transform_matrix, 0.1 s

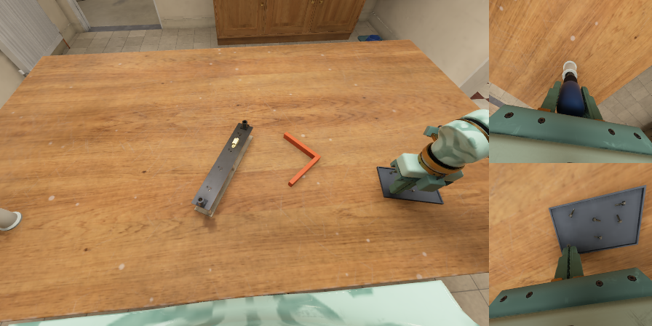R 371 -420 29, 1 2 -100, -20 -98 -2, 2. L 376 564 166, 0 0 -100, -87 -50 0, 37. Base. Camera 172 -6 513, 54 -5 -84, -8 -100 0
right matrix: 0.980 -0.197 0.005 0.371 -0.197 -0.980 0.017 -0.420 0.002 -0.017 -1.000 0.029; gripper: 0.002
left matrix: 0.501 -0.866 -0.003 0.376 -0.866 -0.501 0.000 0.564 -0.001 0.002 -1.000 0.166; gripper: 0.037
base: 0.000 0.000 0.000

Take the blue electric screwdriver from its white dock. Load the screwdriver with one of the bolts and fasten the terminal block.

right matrix: 1.000 -0.020 0.014 0.383 -0.021 -0.997 0.070 -0.391 0.013 -0.070 -0.997 0.045; gripper: 0.000
left matrix: 0.500 -0.866 -0.003 0.377 -0.866 -0.500 -0.001 0.564 -0.001 0.003 -1.000 0.203; gripper: 0.027
